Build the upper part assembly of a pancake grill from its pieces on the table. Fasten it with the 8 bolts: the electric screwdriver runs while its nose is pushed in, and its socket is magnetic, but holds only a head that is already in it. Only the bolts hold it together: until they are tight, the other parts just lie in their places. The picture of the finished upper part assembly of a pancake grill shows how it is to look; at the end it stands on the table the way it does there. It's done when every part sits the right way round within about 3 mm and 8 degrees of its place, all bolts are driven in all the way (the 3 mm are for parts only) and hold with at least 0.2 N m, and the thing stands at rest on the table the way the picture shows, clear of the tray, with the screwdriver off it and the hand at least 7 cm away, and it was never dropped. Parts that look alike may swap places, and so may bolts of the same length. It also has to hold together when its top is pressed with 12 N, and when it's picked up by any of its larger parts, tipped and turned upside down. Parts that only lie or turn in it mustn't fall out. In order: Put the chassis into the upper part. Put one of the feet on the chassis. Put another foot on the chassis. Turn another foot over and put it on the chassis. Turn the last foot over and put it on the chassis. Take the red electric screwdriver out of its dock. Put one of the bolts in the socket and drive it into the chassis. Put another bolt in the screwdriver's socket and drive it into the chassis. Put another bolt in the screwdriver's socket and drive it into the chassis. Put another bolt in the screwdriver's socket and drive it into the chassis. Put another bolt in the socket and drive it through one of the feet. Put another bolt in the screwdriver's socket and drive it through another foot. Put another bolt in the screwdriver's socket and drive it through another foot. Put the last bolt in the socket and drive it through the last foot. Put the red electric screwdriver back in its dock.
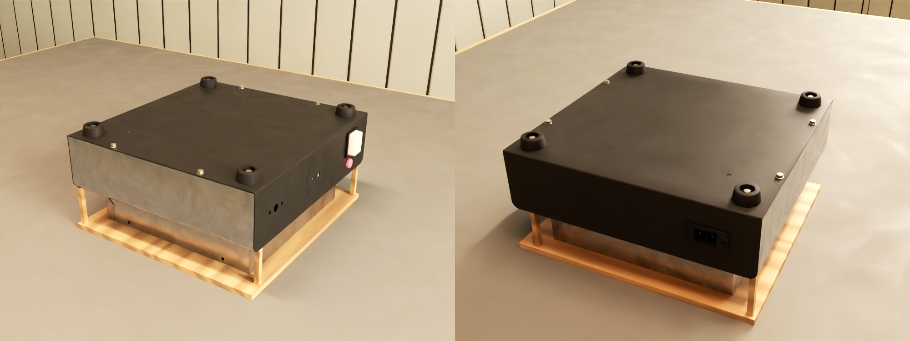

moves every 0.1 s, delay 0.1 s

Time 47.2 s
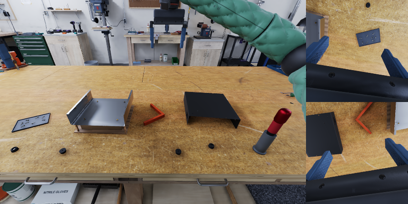C533 R518530399500600500400500500110e622529351 L369539359500600500400500499110e314539260

R501499499 L501498499
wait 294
L501499499
Le500495502
hold
Le500493501
hold
Re499497503 Le500491501
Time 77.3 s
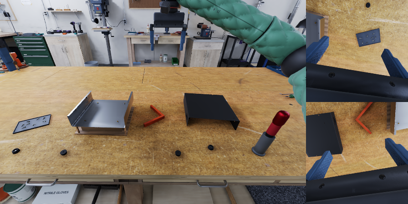C533 R518533398500600500400500500110e622531351 L369542359500600500400500499110e314540259

R501500499 Le499490500
L502498498e499488499
Le499490499
Le499490500
Le499488500
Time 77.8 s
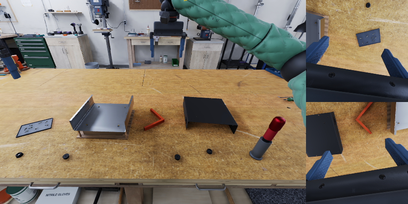C533 R518540398500600500400500500110e624535351 L369549359500600500400500499110e313543257

Le500488500
Re499496502 Le500487500
Re500494502 Le499486500
Re500492502 Le499484500
Re500493502 Le499483499
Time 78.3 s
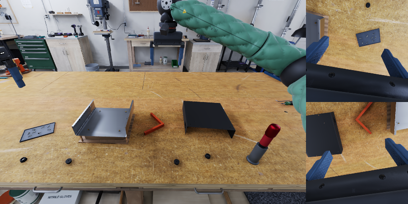C533 R518549398500600500400500500110e626539351 L369558359500600500400500499110e312546255

Re500493502 Le499483499
Re500492502 Le499482500
Re500491502 Le499482500
Re500491502 Le500481500
Re500492502 Le500481500
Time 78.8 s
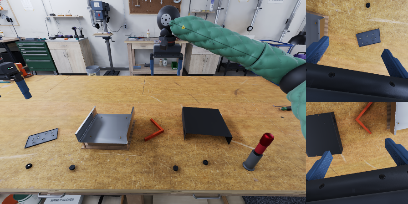C533 R518561398500600500400500500110e628546351 L369570359500600500400500499110e312549252

Re500492502 Le500481500
Re499491502 Le500480501
Re499491502 L501498499e500479501
Re499490502 Le500478502
Re499491501 Le500479502
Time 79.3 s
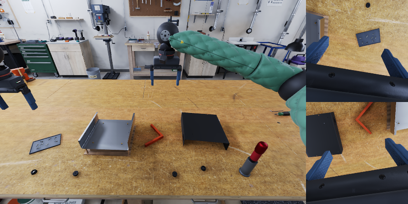C533 R518574398500600500400500500110e630552350 L369583359500600500400500499110e311552249

Re498491502 Le500479503
Re498491501 Le500479503
Re498491501 Le500479503
Re498491501 Le500479504
Re498491501 Le500479504
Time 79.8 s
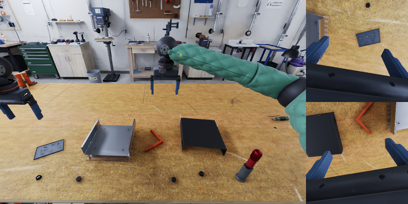C533 R518586398500600500400500500110e632558350 L369595359500600500400500499110e311554247

Re498491501 Le501479505
Le501480505
Re497493501 Le501481506
Re497492501 Le501481506
Le501481507
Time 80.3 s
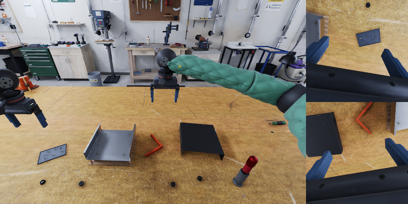C533 R518597398500600500400500500110e633564349 L369606359500600500400500499110e311556247

R501498498 L501497499e501482507
Le501484507
Le501484507
Le501485507
Le501486508
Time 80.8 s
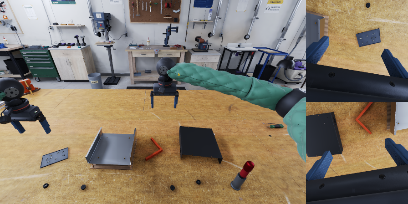C533 R518606398500600500400500500110e633568348 L369615359500600500400500499110e310557246

Le501487508
R501498499
Le501490508
hold
Le501490508
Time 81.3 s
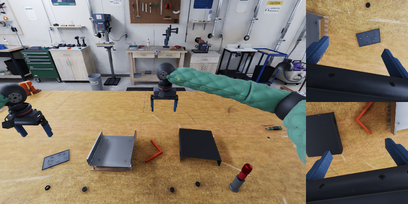C533 R518612398500600500400500500110e634571348 L369621359500600500400500499110e310557246

hold
L501496499
hold
hold
hold
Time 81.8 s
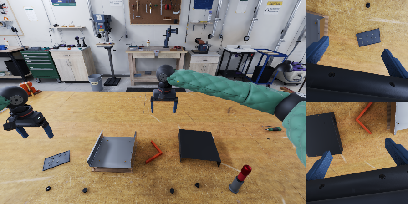C533 R518613398500600500400500500110e634572348 L369622359500600500400500499110e311558246

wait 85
L502498499
L503498501501501500500
L504498505503502500500
L505499508504502500500
L507499511505503500500
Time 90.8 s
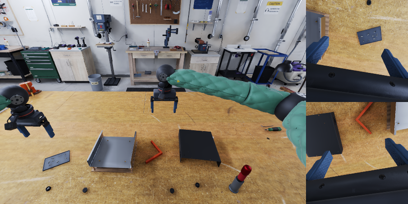C533 R518613398500600500400500500110e634572348 L370622361500600503400500501110e311557247

L509498514507504500500
L510497517509506500500
L512497520510507500500
L515496523511508500500
L518495526512509500500
